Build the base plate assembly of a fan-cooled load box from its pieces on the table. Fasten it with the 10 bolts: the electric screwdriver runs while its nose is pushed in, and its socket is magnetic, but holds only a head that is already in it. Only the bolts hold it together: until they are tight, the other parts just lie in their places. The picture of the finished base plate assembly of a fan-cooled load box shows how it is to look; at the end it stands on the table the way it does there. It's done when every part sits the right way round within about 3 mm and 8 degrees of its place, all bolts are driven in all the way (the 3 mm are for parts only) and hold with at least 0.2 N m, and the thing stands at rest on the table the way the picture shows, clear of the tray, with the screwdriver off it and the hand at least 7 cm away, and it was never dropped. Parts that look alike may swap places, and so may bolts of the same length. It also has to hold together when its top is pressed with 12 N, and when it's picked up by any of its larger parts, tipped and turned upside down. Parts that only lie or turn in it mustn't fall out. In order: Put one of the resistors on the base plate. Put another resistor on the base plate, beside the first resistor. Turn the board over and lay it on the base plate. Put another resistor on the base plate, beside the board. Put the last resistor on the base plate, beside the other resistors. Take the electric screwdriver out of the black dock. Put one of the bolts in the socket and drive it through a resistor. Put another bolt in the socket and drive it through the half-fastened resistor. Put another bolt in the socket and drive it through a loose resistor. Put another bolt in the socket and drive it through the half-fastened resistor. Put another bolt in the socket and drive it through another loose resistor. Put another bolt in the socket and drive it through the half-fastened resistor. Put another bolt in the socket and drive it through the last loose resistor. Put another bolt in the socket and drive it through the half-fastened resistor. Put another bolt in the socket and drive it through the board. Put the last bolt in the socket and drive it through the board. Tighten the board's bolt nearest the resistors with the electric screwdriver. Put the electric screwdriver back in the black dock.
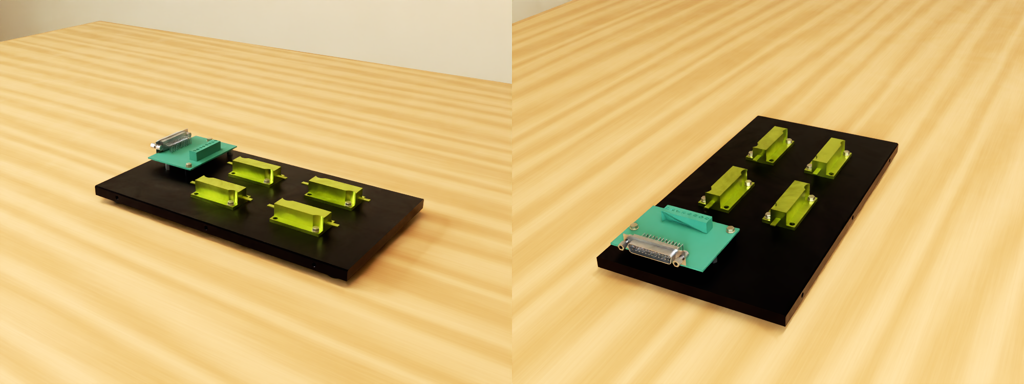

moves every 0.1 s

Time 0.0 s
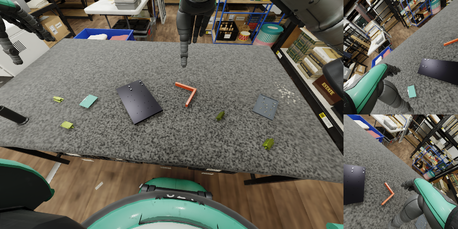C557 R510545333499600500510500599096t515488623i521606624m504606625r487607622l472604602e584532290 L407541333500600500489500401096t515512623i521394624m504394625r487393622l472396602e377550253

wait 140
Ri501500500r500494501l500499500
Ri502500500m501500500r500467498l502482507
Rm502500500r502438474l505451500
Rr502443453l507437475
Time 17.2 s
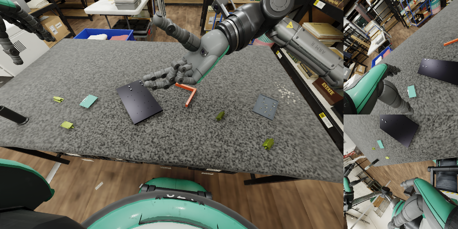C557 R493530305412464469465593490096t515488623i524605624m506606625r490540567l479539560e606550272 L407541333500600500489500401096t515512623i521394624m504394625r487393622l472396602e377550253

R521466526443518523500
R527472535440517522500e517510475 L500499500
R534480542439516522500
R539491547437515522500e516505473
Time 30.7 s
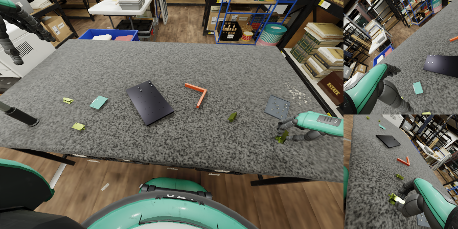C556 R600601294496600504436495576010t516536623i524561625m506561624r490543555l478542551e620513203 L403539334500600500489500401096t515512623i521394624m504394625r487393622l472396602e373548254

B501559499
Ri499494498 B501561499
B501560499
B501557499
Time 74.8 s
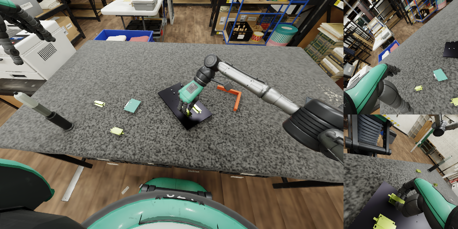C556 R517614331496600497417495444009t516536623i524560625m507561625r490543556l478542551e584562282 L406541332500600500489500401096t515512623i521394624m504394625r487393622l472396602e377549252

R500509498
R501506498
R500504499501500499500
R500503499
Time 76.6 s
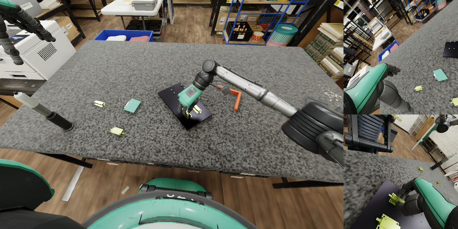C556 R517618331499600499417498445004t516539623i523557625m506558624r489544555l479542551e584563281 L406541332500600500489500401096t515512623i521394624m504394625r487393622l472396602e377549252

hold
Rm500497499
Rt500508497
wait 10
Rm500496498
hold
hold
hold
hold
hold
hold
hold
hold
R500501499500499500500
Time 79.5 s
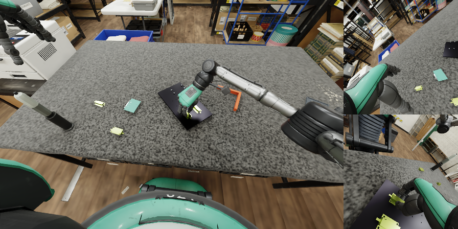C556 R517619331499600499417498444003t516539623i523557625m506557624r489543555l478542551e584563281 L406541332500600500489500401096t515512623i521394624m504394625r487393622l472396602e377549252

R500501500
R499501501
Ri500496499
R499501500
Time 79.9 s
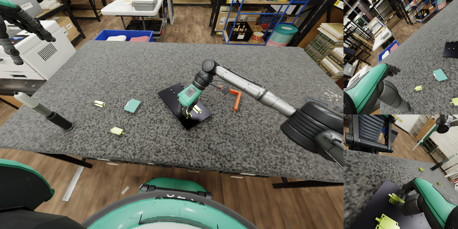C556 R517618331499600499417498444004t516539623i523557625m506558624r489544555l478542551e583563282 L406541332500600500489500401096t515512623i521394624m504394625r487393622l472396602e377549252

R499502499
R500501499
Rm500497499
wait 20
Rt501509497
hold
hold
hold
hold
hold
hold
hold
hold
hold
Ri499495498
hold
hold
hold
hold
hold
Rt502510497
hold
hold
hold
hold
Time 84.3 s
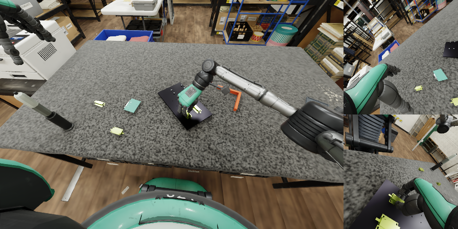C556 R517618331499600499417498444004t516538624i523557625m507557624r489544555l478542551e583563281 L406541332500600500489500401096t515512623i521394624m504394625r487393622l472396602e377549252

R500502500
hold
Rt499510497i499496499m499497499
R499501499
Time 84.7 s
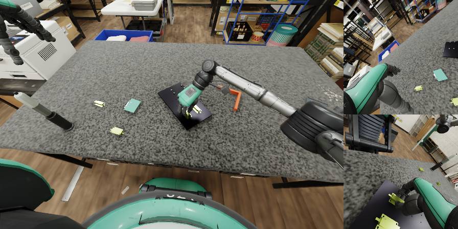C556 R517619331499600499417498444004t517538624i523557625m507558624r489544556l478542551e583563282 L406541332500600500489500401096t515512623i521394624m504394625r487393622l472396602e377549252

R499501499
hold
R500502499t501510497i500495498
R501502499
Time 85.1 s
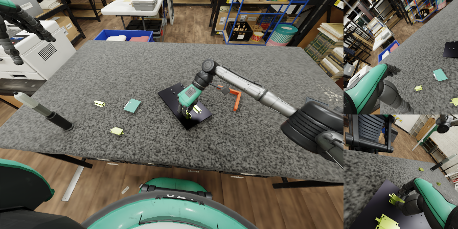C556 R517618331499600499417498444004t516538624i523557625m506557624r489544556l478542551e583563281 L406541332500600500489500401096t515512623i521394624m504394625r487393622l472396602e376549252

Rm500497499
R500503500t500510497
R500500500
hold
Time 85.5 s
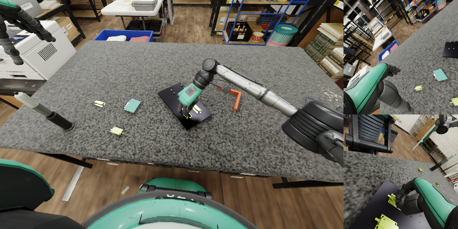C556 R517617331498600499417498444000t516542623i523555624m506557624r490543556l478542551e584562282 L406541332500600500489500401096t515512623i521394624m504394625r487393622l472396602e377549252

Rt500506498
Rt501506498m500497499
R500505500
hold
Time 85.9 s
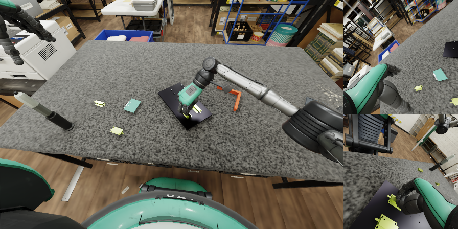C556 R517616331498600499417498444000t516544622i523555624m506557624r490543556l478542551e584562282 L406541332500600500489500401096t515512623i521394624m504394625r487393622l472396602e377549252

Rm500497499
Rt500503499
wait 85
R501505500t500502499i499498500r500499501l500500501
R501504500t500497501i500501500m500499500r500499502l500500503
R501502501t499490502i500505501m500504501r501496506l501498506
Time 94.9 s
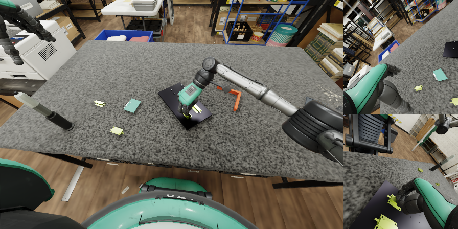C556 R517616331498600499417498444000t516545622i523554624m506556624r489543556l478542552e584562282 L406541332500600500489500401096t515512623i521394624m504394625r487393622l472396602e377549252

R501501501t499488502i501507501m500505501r501498509l501498507
R501497501t499484503i501509502m500508502
R501494500t499483503i500508501m500507501r500500505l500499503
R500488500t500490501i500505500
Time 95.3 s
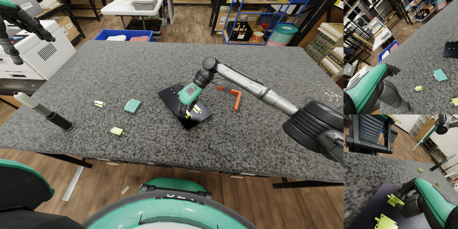C556 R517615331499600499417498444017t515531624i524563626m506563626r490541565l479540559e584562281 L406541332500600500489500401096t515512623i521394624m504394625r487393622l472396602e377549252

R499486499t500493500i500506500m500506500
R499487500t500499500i500503500m500503500
R500490501t500497500i500505500m500505500
R501494501
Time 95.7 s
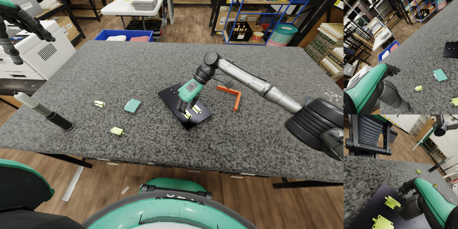C556 R517611331499600499417498444028t515525625i524568626m506568626r490540566l479539559e585561282 L406541332500600500489500401096t515512623i521394624m504394625r487393622l472396602e377549252

hold
R500499500
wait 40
Lr500501500
Li501500500m501500500r500518501l500505503
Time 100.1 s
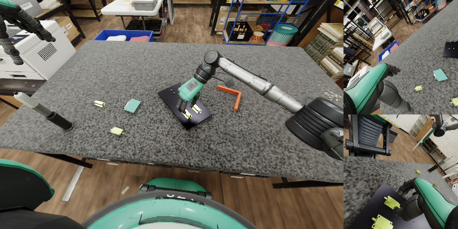C556 R517610331499600499417498444033t515523625i524571625m506571626r490540566l479539559e585560282 L406541332500600500489500401096t515512623i521394624m504394625r487393622l472396602e377549252

Li502500500r501547490l503533506
Lm502500500r502563461l507560489
Li502500500r502546449l507559460
Lr501520456l502532454
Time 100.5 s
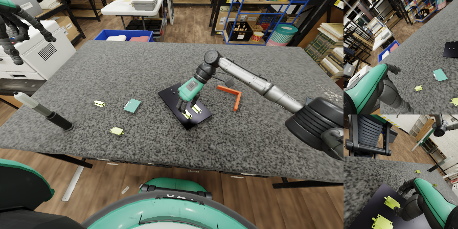C556 R517610331499600499417498444033t515523625i524571625m506571626r490540566l479539559e585560282 L406541332500600500489500401096t515512623i523395624m506394625r489457588l478455593e377549252

Ll501506468
Lr501501493l501499491
Lr501500498l501500498
Ll501500498
Lr500500499
hold
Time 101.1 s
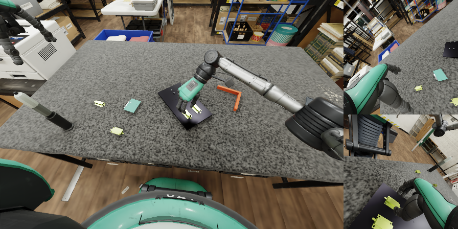C556 R517610331499600499417498444033t515523625i524571625m506571626r490540566l479539559e585560282 L406541332500600500489500401096t515512623i524395624m506394625r490460566l479461560e377549252

Ll500500499
R504498500500503500500 L502504501
R509496501500506500500 L505509502500501501500
R518493504500513500500 L511519503500502501500
R527491506500519500500 L517527504501503502500
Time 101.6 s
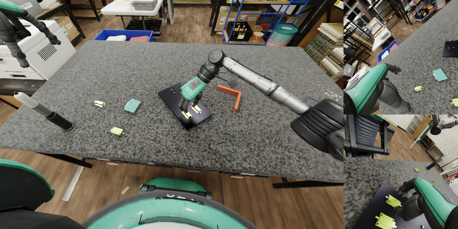C556 R520609332499600499413498451033t515523625i524571625m506571626r490540566l479539559e588560280 L408545333499600500488500401096t515512623i524395624m506394625r490460566l479461560e377551252

R537489509500525500500 L522536506501504502500
R543487511500529500500e537492476 L526541508501504502500t500499500m500501500
R546487512500532500500 L527545509500505502500
R547487512500534500500 L527546509500505503500i500501500
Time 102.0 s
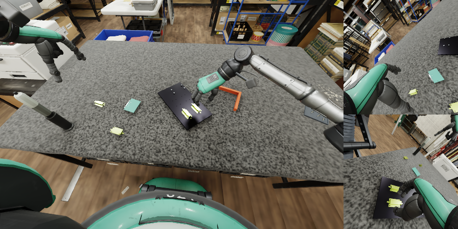C556 R536604336499600500401499488033t515523625i524571625m506571626r490540566l479539559e602558271 L418561336496600501483500402096t515511623i524395624m506394625r490460566l479461560e379558250

R547487511500534500500 L527547509501505503500t500499500m500501500
R547486512500534500500 L528548509502505503500
R547486511500533500500 L529549509501505502500
R547486511500533500500e522484475 L530548509501505502500
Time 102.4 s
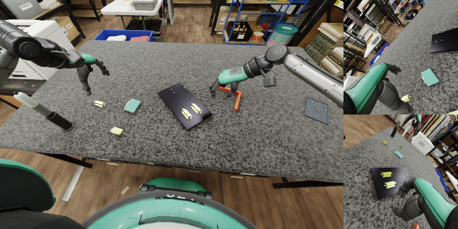C556 R555598341499600500406499535033t515523625i524571625m506571626r490540566l479539559e614554259 L429580339492600502476500403096t515510623i524396624m506395625r490460566l479461560e382563250

R547486511500533500500 L529548510501504503500
R547486512499534500500 L528549512501505503500
R547487512499534500500 L526546511501504502500
R548488511500533499500 L522541509501504502500
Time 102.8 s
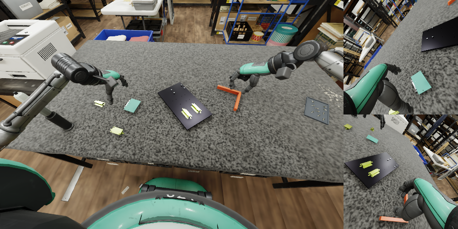C556 R574593345498600499432499573033t515523625i524571625m506571626r490540566l479539559e620548251 L440599344489599503469499405096t515510623i524396624m506395625r490460566l479461560e387571254

R548489511500533499500 L516531507502503502500
R547489513500533499500 L511522505
R543490513500531499500 L506512503501501500500
R537490511500527499500
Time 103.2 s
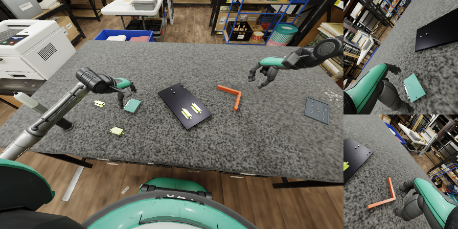C556 R593589350499600500471500596033t515523625i524571625m506571626r490540566l479539559e623545246 L445609346487599505467500406096t515510623i524396624m506395625r490460566l479461560e391576255

R527491508500520499500
R518493506500514500500
R509497503500508500500
R504499501
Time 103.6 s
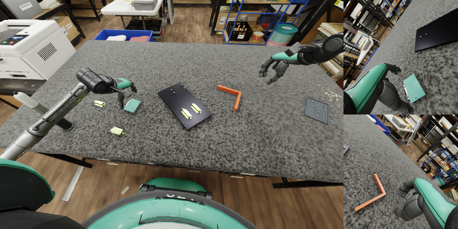C556 R601586353499600500493500600033t515523625i524571625m506571626r490540566l479539559e623544247 L445609346487599505466501406096t515510623i524396624m506395625r490460566l479461560e391576255

hold
hold
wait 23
L500502500t500499501i500501501m500501500
L499506501
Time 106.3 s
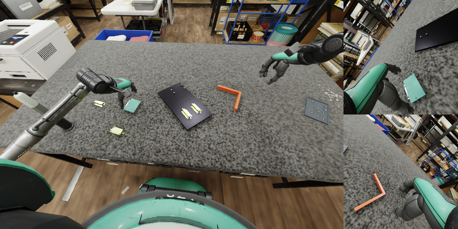C556 R602586353500600500493500600033t515523625i524571625m506571626r490540566l479539559e623544247 L445609346487599505466501406096t515510623i524395624m506395625r490460566l479461560e391576255

L499512501t500497501i500503501m500503500
L500518501m500503500
L501521502t500497500i500503500m500501500
L500523503t500492502i500503501m500503501r500500499l500500499
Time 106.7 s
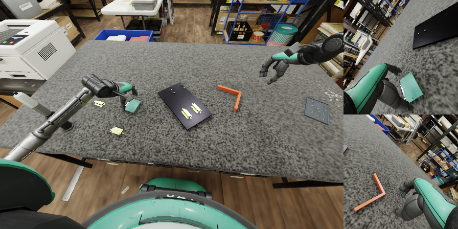C556 R602586353500600500493500600033t515523625i524571625m506571626r490540566l479539559e623544247 L445616347487599505466500406093t515507624i524399626m506398625r490460566l479461560e393577254

L499520502t500484503i500506502m500507501r500500497l500500497
L499516501t500501500i500501500m500502500r500499500l501500500
L499510500t500505498i500500499r500500501l500500501
L500507499i500497498
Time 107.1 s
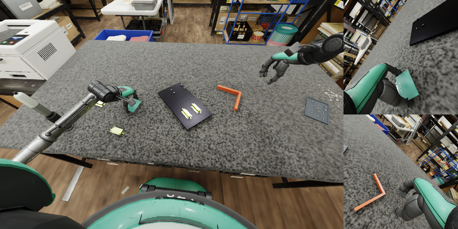C556 R602586353500600500493500600033t515523625i524571625m506571626r490540566l479539559e623544247 L444623347487599505466500406085t515502625i524404627m506401626r490460565l479461559e394579253

L500504498t500504499i500496498
Lt500501500i500495497
Li501495497
Li501495496
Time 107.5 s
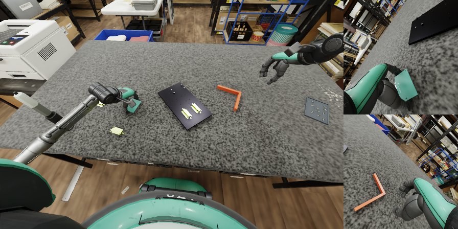C556 R602586353500600500493500600033t515523625i524571625m506571626r490540566l479539559e623544247 L444624347487599505466501406090t515506624i523401625m506400625r490460566l478461560e394579252

Li501498498
Li500501501
hold
hold
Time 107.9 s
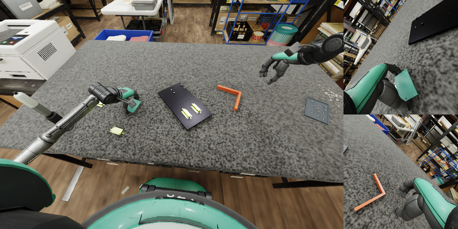C556 R602586353500600500493500600033t515523625i524571625m506571626r490540566l479539559e623544247 L444624347487599505466500406091t515506624i524399625m506400625r490460566l478461560e394579252

L500500501
hold
L501501500t500497500i500504500m500503500
Lt500496501i500503501m500502500
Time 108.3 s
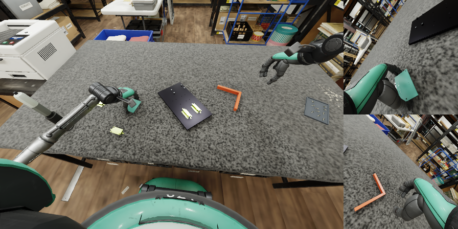C556 R602586353500600500493500600033t515523625i524571625m506571626r490540566l479539559e623544247 L445624347487599505466501406090t515505624i524400625m506401625r490460566l478461560e394580253

L500501499t500492501i500505501m500504500r500499498l501500498
L499501499499500501500t500489501i500507501m500505500r500500497
Ll501499497
L500502500i500506501r500500497l501500497
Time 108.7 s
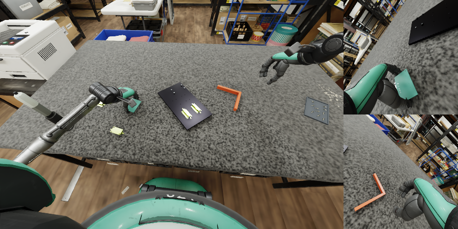C556 R602586353500600500493500600033t515523625i524571625m506571626r490540566l479539559e623544247 L445624347487599505466500406077t515497625i524404626m506405625r490460564l479461558e394580253

Lt500494500i500506501m500505500r500500497
Lr500500497l500500498
Li500506500r500500497l500500498
Lt500494500i500507500m500504500l500500498
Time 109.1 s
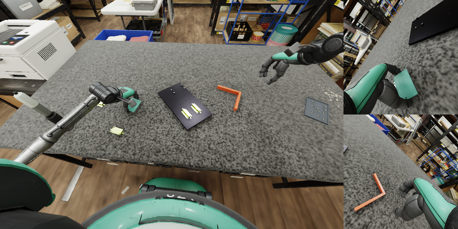C556 R602586353500600500493500600033t515523625i524571625m506571626r490540566l479539559e623544247 L445624347487599505466501406074t515496625i524405626m506407625r491460560l479461555e394580253

Lr500499497l500499498
L499502499t500493500m500504500l500499498
Lt501492500i500507501l500499498
Lr499499498e503503498
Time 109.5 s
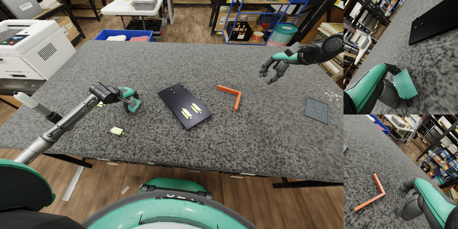C556 R602586353500600500493500600033t515523625i524571625m506571626r490540566l479539559e623544247 L445624347487599505466501406072t515495625i524406625m506409625r491459558l479460552e394580253

Li500508501m500504500l500499499
Lt500489500i500510501m500506500r499499499
Lt500488500r500498499
L500501499t500487499i500511500m500505499
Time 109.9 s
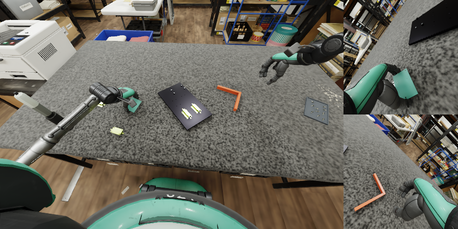C556 R602587353500600500493500600033t515523625i524571625m506571626r490540566l479539559e623544247 L445624348487599505466501406070t515494625i524406625m506411626r490458556l478459551e395581253

Li499512500
Lt501487499i499513500m500505499
L499500500
L499498500
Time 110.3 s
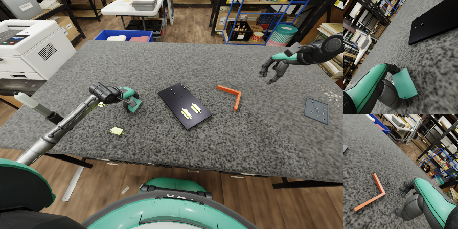C556 R602587353500600500493500600033t515523625i524571625m506571626r490540566l479539559e623544247 L445624347487599505466500406066t515492624i524408625m506415625r490457556l478459551e395581252

L499496500
L500491500m500502500
L500485500i499510501
L500479500
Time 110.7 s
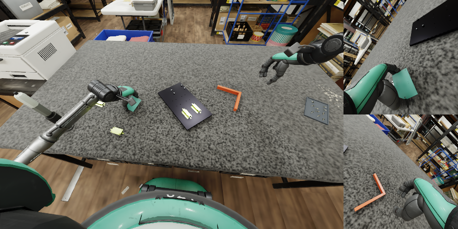C556 R602586353500600500493500600033t515523625i524571625m506571626r490540566l479539559e623544247 L445621347487599505466500406066t515493624i524409625m506415625r490457556l478459551e394580253

L500473500
L500470500t502487500
L500471500
L501477499
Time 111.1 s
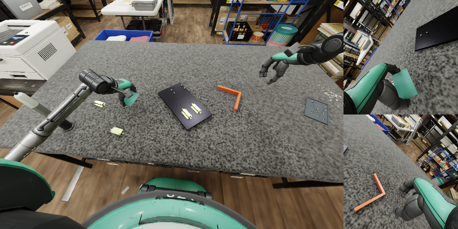C556 R602586353500600500493500600033t515523625i524571625m506571626r490540566l479539559e623544247 L445610347487599505466500406066t515493624i524409625m506415625r490457556l478459551e393577255

L501483499
L500489499
hold
hold
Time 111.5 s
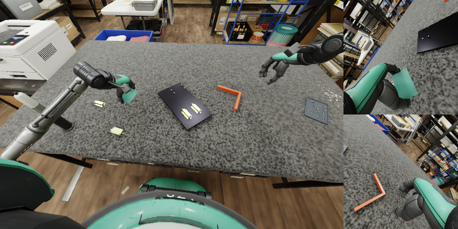C556 R602586353500600500493500600033t515523625i524571625m506571626r490540566l479539559e623544247 L445605347487599505466500406066t515493624i524409625m506415625r490457556l478459551e393576257

hold
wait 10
R498500500500500501500 L501499500501501499500
R493500501499500504500 L504497501502502496500
R487500501497500508500t500499500i500501500m500501500 L510495501503504493500
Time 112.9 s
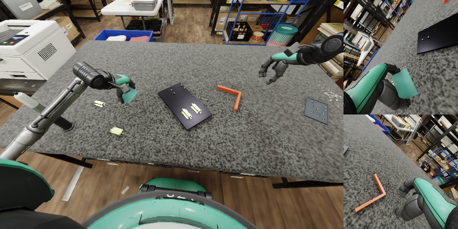C556 R600587353497600499493500600033t515523625i524571625m506571626r490540566l479539559e623544247 L445605347489599506465502406066t515493624i524409625m506415625r490457556l478459551e392576256

R479501502495501514500 L517492502505507489500
R471502503493502520500t500497500i500503500m500503500e494504512 L524490504507509484500
R462502504491502526500t500495500i500505500m500505500 L532488505509511479500
R456501505490502530500t500497500i500503500m500503500 L537488505510513476500
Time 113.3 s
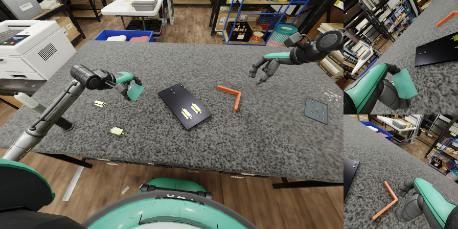C556 R588587354472596491494508599038t515520625i524574625m506574626r490540566l479539559e620546252 L455601349510598515456518412066t515493624i524409625m506415625r490457556l478459551e393578254

R451502507490502532500t500493500i500506500m500507500 L540489505511515474500
R450502508490502532500t500498500i500502500m500502500 L539489505512515473500
R451503507489502532500t501493500i500507500m500507500 L540489505512515473500
R452504506489502532500t501498500i500502500m500501500 L540488507511514473500e525521503
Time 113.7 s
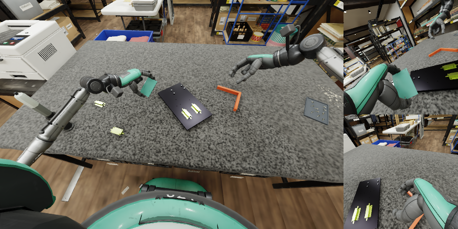C556 R567587356434572479490519598048t515516625i524578625m506579626r490540566l479539559e614554259 L473596351547585523451547427066t515493624i524409625m506415625r490457556l478459551e397583252

R451506505489502532500t500493500i500507500m500506500 L541487508511514473500
R449506505490502532500t500489500i500510500m500510500e478525512 L541489508511514474500
R449506505490502532500t500489500i500511500m500511500 L540488508512514474500
R449505505490503532500i500507500 L539489507511514475500
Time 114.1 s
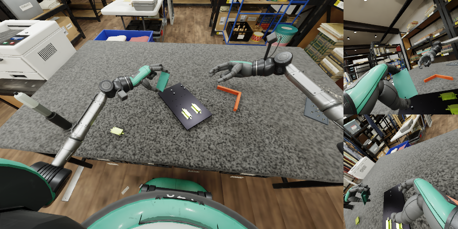C556 R546588358410533473482528594069t515505625i524589626m506589626r490540566l479539559e605564264 L490590355578559521460573444066t515493624i524409625m506415625r490457556l478459551e415594255

R448506504489502532500 L536490506510512478500
R449506503490502530500 L531492505508510482500
R454505503491502527500 L522494504506507487500i500509500
R462505502492502522500 L514496503504504492500e516499511
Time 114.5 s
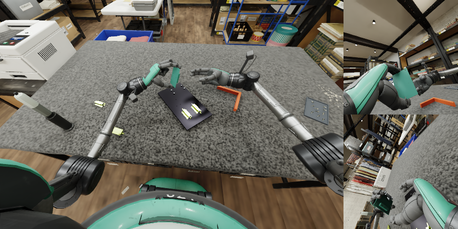C556 R526588360404490474472531591075t515502625i524592626m506592626r490540566l479539559e590576267 L503586357593534514474587458066t515493624i524409625m506415625r490457556l478459551e433597262

R473502501494501516500 L506498501502502496500
R483501500497501510500 L502499500t501486500
R493499499499501505500
R498499499 Li499509501
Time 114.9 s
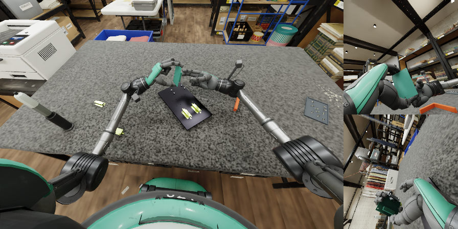C556 R518588360407472476468531589075t515502625i524592626m506592626r490540566l479539559e583581267 L505585357594530513477589461065t515493625i524409625m506415625r490457556l478459551e435597263

hold
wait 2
R500500500
hold
hold
